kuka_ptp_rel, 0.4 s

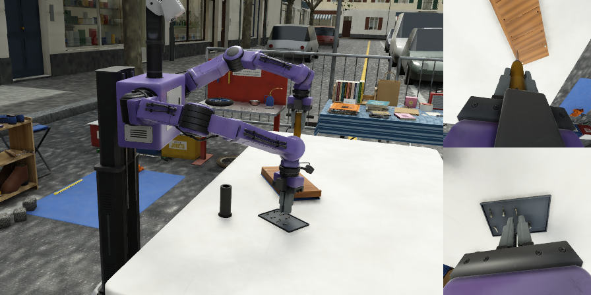R joints 96 36 64 73 76 86 -43, 593 -253 801, -2 -4 -100, 79 -61 1, 10. L joints 124 19 47 66 -19 -95 -41, 612 169 995, -1 0 -100, -98 19 1, 29. Torso joints 691. Base. Camera 610 -1597 1392, -17 95 -28, 98 19 3

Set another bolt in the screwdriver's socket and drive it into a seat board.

R: PTP_REL {A1 -0.31, A2 -0.17, A3 0.01, A4 -0.31, A5 0.03, A6 -0.24, A7 0.00}
R: GRIP(9.9)
L: PTP_REL {A1 -0.21, A2 0.15, A3 -0.12, A4 0.23, A5 -0.35, A6 0.48, A7 -0.20}
L: GRIP(0.0)
